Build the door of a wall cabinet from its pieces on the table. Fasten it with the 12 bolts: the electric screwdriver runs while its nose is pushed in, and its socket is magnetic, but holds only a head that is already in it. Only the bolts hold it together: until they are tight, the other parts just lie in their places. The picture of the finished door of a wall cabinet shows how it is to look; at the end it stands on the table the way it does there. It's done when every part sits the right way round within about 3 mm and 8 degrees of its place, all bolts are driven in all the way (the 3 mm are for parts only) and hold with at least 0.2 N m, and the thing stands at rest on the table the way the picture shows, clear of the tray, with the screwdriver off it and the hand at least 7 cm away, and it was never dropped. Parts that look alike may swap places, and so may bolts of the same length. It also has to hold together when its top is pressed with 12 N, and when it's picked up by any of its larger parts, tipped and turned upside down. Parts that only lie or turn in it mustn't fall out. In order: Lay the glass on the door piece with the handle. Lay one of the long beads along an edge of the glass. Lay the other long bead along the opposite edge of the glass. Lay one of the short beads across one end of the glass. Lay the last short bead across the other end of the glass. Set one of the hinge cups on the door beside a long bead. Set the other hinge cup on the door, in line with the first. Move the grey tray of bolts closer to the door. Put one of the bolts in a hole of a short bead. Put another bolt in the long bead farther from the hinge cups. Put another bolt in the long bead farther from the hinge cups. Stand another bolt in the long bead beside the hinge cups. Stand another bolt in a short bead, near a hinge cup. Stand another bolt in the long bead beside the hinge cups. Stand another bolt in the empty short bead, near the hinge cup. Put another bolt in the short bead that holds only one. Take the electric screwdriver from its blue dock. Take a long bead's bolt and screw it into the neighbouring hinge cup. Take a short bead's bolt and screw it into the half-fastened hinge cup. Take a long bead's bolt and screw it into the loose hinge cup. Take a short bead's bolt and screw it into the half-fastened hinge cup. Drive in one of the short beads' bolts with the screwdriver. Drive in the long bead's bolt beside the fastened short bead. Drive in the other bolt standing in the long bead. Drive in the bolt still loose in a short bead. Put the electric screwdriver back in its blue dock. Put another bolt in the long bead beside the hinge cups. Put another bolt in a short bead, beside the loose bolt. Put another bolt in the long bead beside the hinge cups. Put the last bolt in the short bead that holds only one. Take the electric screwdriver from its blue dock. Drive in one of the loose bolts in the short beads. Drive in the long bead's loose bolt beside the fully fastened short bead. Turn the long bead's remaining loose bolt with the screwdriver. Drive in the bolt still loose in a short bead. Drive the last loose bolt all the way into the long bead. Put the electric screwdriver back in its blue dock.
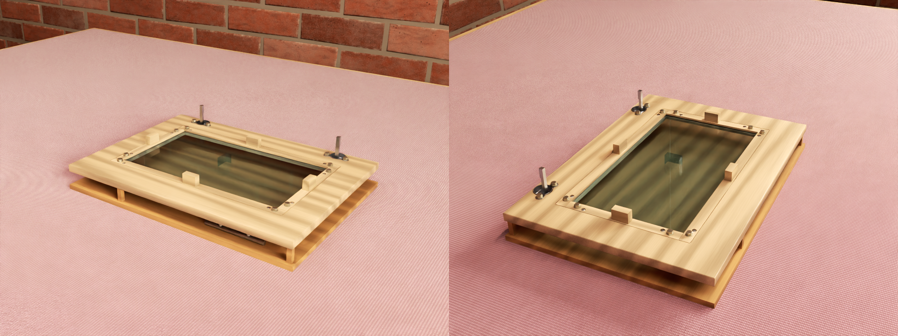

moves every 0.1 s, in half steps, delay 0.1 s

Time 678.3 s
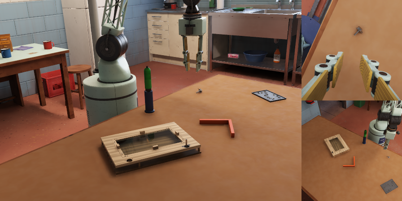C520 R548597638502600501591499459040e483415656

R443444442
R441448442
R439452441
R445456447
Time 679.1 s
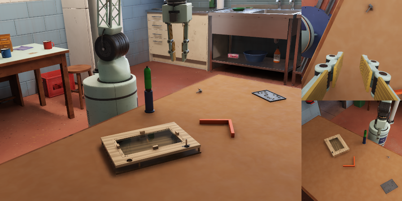C520 R531582622501600500591499459040e459412660

hold
hold
hold
hold
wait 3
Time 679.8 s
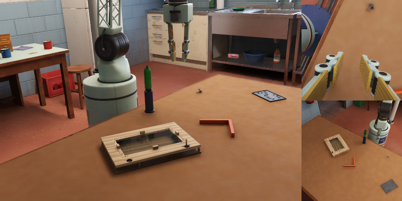C520 R531582622500600500591500459040e459412660

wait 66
R500500500500500500478
R504506505501502502500
R508516512501506502500
R522532525499514502500
R532548537497522503500
R536560544497526503500
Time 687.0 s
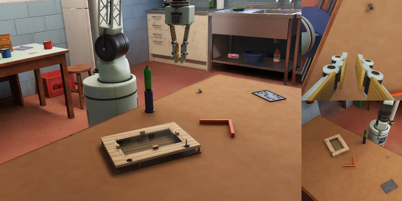C520 R534587626498600499588501452018e469413657

R534562551499528502500
R535564554498528501500
R537566554498528501500
R538564551498528501500
